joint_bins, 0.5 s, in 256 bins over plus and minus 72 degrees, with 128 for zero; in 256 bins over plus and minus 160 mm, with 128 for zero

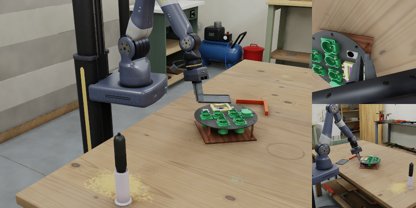R joints 17 25 118 -14 21 -56, 406 -123 103, 24 -16 -96, -75 60 -29, 6. Torso joints 467. Base. Camera 808 -1482 652, -37 85 -38, 92 39 -2

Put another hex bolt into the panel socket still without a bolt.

161 138 105 195 156 70 8 128 128 128 128
